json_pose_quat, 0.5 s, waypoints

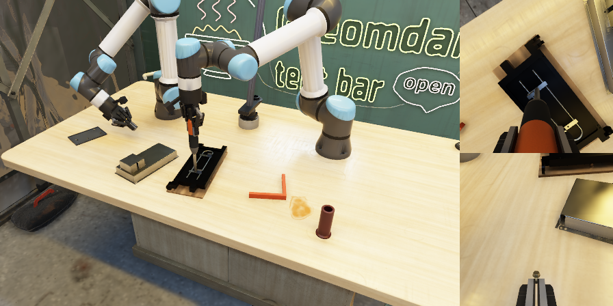R 363 -408 82, -24 66 -72, 97 22 -12, 2. L 493 -11 229, 1 0 -100, -50 -87 -1, 35. Camera 1407 564 811, -76 -36 -54, -43 90 0
{"right": {"position": [0.363, -0.408, 0.082], "rotation": [0.326, -0.595, -0.710, -0.189], "gripper": 0.002}, "left": {"position": [0.493, -0.011, 0.229], "rotation": [0.003, -0.966, 0.259, -0.005], "gripper": 0.035}}

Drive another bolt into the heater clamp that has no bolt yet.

{"right": {"position": [0.334, -0.318, 0.092], "rotation": [0.419, -0.529, -0.688, -0.266], "gripper": 0.000}, "left": {"position": [0.492, -0.012, 0.224], "rotation": [0.004, -0.966, 0.259, -0.007], "gripper": 0.025}}
